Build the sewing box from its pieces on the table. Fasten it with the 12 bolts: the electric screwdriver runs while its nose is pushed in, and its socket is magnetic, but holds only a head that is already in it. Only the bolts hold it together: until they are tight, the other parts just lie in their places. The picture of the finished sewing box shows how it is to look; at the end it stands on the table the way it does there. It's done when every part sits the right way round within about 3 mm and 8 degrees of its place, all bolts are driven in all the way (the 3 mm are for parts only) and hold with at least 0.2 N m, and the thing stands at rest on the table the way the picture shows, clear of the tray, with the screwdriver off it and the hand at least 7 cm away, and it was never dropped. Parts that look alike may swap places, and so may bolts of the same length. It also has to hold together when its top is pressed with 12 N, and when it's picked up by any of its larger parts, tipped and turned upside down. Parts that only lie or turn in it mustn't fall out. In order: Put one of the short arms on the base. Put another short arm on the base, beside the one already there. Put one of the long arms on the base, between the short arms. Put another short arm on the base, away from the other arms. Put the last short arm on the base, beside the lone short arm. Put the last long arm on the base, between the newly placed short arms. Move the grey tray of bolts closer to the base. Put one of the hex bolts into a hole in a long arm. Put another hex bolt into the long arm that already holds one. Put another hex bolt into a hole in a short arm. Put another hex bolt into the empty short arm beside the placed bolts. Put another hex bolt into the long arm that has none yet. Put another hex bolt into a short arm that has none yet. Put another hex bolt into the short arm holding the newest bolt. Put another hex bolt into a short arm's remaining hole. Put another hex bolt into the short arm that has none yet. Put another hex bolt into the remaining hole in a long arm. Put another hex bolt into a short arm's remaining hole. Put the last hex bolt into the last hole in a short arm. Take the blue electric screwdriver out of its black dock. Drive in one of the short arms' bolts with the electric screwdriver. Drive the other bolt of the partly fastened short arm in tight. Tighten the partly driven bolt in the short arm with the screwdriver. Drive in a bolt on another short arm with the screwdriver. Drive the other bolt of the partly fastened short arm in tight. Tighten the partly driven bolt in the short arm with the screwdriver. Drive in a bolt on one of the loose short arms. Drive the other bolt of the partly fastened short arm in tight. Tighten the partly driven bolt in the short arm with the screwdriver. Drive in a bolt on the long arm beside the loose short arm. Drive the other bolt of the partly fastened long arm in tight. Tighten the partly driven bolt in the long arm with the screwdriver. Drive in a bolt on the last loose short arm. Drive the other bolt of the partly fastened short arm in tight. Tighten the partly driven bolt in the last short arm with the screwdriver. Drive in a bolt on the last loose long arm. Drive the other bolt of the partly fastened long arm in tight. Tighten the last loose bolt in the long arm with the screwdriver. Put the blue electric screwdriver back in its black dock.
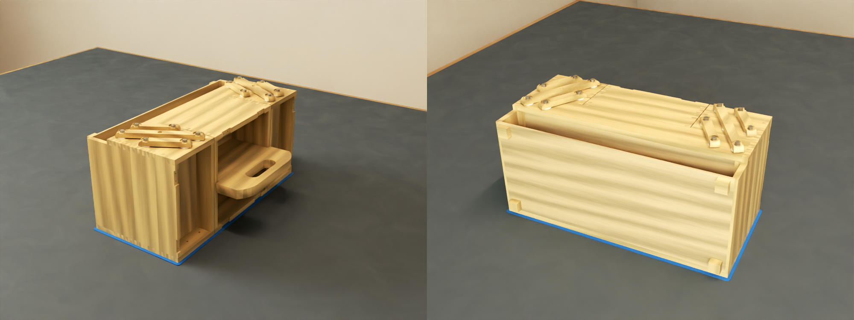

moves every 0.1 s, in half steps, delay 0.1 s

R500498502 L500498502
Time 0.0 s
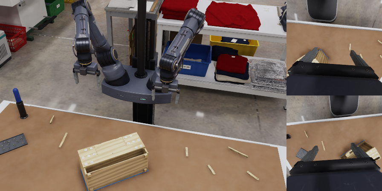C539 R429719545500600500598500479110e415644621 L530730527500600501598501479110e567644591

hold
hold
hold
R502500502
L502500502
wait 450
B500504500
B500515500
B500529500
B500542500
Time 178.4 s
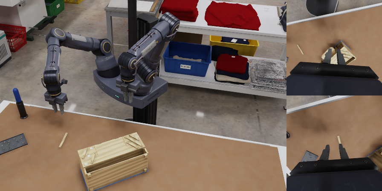C539 R387763531500600500595500470031e377686607 L483722517500600500589500454017e533644576

R514576456498484502500
R511578461498484502500
R510578465500484500500
R509572473500488500500 L500498502
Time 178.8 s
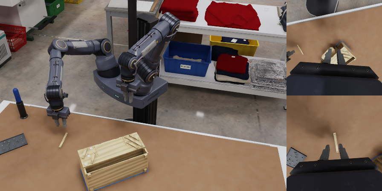C539 R390779522500600500598500482031e381698597 L484722517500600501589501454017e533644576

R505562483498492500500
R504546491498494500500e502538488
R500532498
R500516500
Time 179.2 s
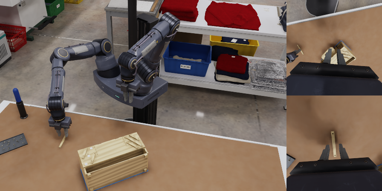C539 R391790519500600500599500487031e383706593 L483722517500600501589501454017e533644576

R500506502
hold
hold
hold
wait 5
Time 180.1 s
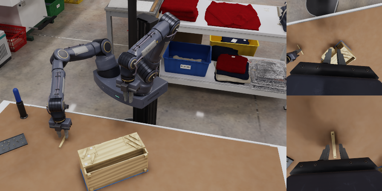C539 R391791519500600500599500486031e383707593 L483722517500600501589501454017e533644576

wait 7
R500500502
R500502502
R500506502
R498512500
R498516500
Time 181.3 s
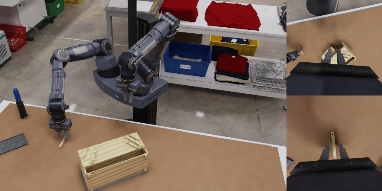C539 R391792519500600500599500486031e383707593 L483722517500600501589501454017e533644576

R498518500500500502500
R498516502
R500510502
R502506502
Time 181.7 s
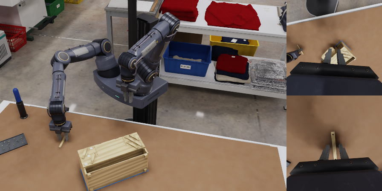C539 R390796518500600500599501486031e383710592 L483722517500600501589501454017e533644576

hold
hold
R499498504498500500470
hold
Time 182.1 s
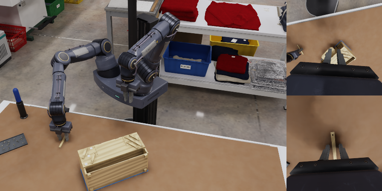C539 R391797518500600500599500486031e383710592 L483722517500600501589501454017e533644576

R500498502
hold
hold
hold
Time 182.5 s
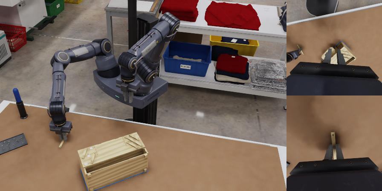C539 R390797518500600499599500486011e383710592 L483722517500600501589501454017e533644576

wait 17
R500494502 L497496504502500502500
R500490502 L491494502503500505513
R502478500498500498500 L477488506508502510500
R502464500497502493500 L460480509513504517500
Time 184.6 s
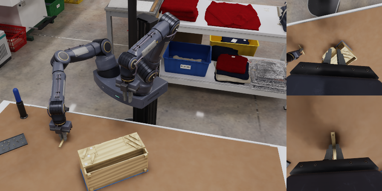C539 R391795518500600499599500486011e383709592 L481721517496600504589505454017e532644575

R502442502491506484500 L439474513522506526500
R505424507486508475500 L422470516526506533500
R506412511480512466500e442470563 L412470516530508538500
R510402514477514459500 L405472517531508540500
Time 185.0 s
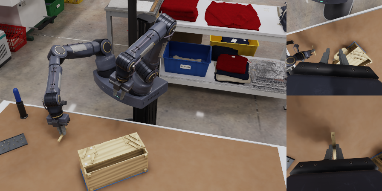C539 R392780519516598489597482482011e375702601 L466716520475594523582533454030e526644569

R511398518476514455500 L403476517531508542500
R513394521474514451500e438492584 L405478517531508542500
R514396525477514449500 L405480517531506542500
R513398529479514449500 L403484519531506542500
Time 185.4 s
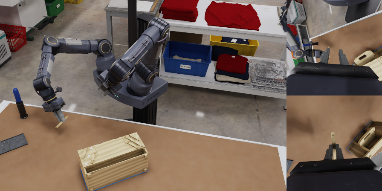C539 R394759523545584469582448478011e362699619 L445711523451575545565565461030e517645560

R512400533479512449500e453520581 L401488517529504544500
R512404537479510449500 L404492515529504544500
R511404543479510447500 L406494515529504544500
R509406548481508448500 L410498514529502544500e461542438
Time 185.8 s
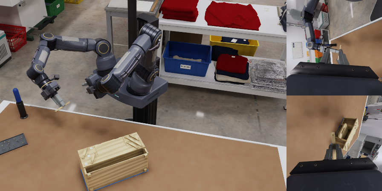C539 R396741529565561455560422481011e355701632 L427709526436549559542587474030e509648552

R510408557481506446500 L414500513527502543500
R511412563481504446500e475566579 L417506511527502543500
R511422565483504448500 L424508515523500539500
R509434563485502450500 L432510518521500532500
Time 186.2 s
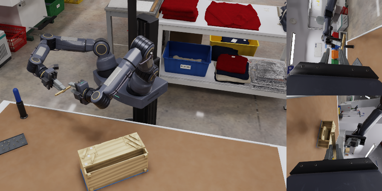C539 R398720543580522444522403492010e349714654 L407710528426511567510599495030e498661536

R511452549489500461500 L449506521513500521500
R515466531491500472500 L462506521506500511500
R520480514495500485500 L474502520
R520492502497500493500 L483500517
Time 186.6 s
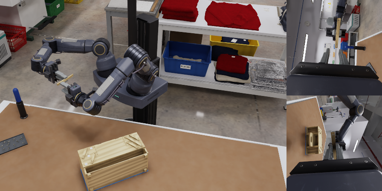C539 R401713550582501443501400499010e348723661 L397711532426499567500600501030e492666531

R515496497 L492500513
R509498498 L497500508
hold
hold
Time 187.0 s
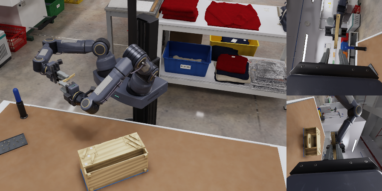C539 R403712549582500443500400499010e348723660 L396711534426499567500600501030e492666532

L502498500
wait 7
L501500504502496500500
L501502506502492500500
L498502510500488500500
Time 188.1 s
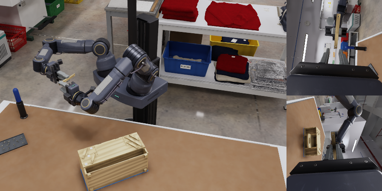C539 R403712549582500443500400499010e348723660 L396712534425499566500600502030e492665532

L496502513500486500500
L493502515502488500500
L489502514
L490500510500498500500
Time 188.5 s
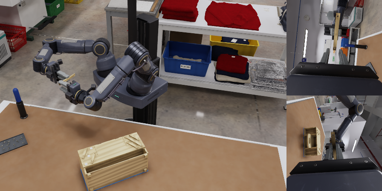C539 R403712549582500443500400499010e348723660 L394712537419498559500600502030e494663534

L495500507
L499498504
hold
hold
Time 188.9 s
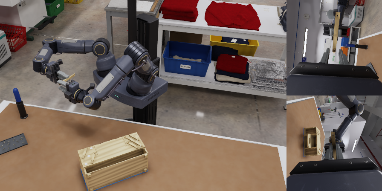C539 R403712549582500443500400499010e348723660 L393712538419499559500600502030e493663534

L502498500500500500470
hold
hold
hold
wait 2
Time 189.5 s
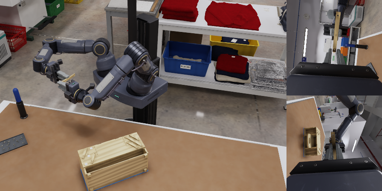C539 R403712549582500443500400499010e348723660 L393712538419499559500600502011e493663534

L502500502
hold
hold
hold
hold
hold
hold
R502498500500500500534
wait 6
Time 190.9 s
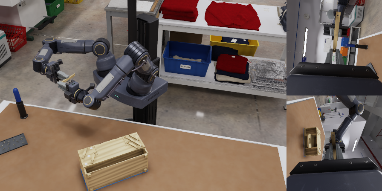C539 R403712549582500443500400499010e348723660 L393713538419498558500600502011e493663534

hold
hold
hold
hold
